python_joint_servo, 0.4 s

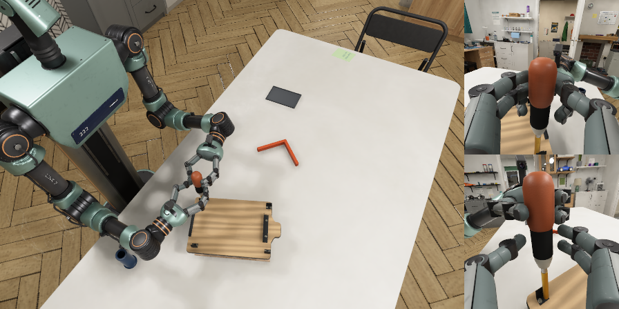R joints 10 2 96 89 -83 17, 499 -14 209, 12 99 -1, 99 -12 0, 41, tips 0 -30 145, 12 29 146, -12 29 146. L joints 9 -3 105 83 -80 24, 500 -6 248, 21 -98 1, -98 -21 1, 26, tips 0 22 144, 12 -21 146, -12 -21 146. Torso joints 671. Base. Camera 869 -334 1088, -32 46 -83, 86 51 -5
right.servo_j([0.179, 0.028, 1.680, 1.558, -1.448, 0.291])
right.gripper.move(0.041)
right.move_thumb(0.000, -0.030, 0.145)
right.move_index(0.012, 0.029, 0.146)
right.move_middle(-0.012, 0.029, 0.146)
left.servo_j([0.153, -0.056, 1.832, 1.443, -1.393, 0.421])
left.gripper.move(0.026)
left.move_thumb(0.000, 0.022, 0.144)
left.move_index(0.012, -0.021, 0.146)
left.move_middle(-0.012, -0.021, 0.146)
torso.move(0.671)
base.move(0.000, 0.000, 0.000)

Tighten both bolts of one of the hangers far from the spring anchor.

right.servo_j([0.183, 0.025, 1.686, 1.554, -1.448, 0.300])
right.gripper.move(0.043)
right.move_middle(-0.012, 0.030, 0.146)
left.servo_j([0.157, -0.059, 1.841, 1.438, -1.395, 0.434])
left.gripper.move(0.012)
left.move_thumb(0.000, -0.009, 0.128)
left.move_index(0.012, 0.005, 0.135)
left.move_middle(-0.012, 0.006, 0.135)
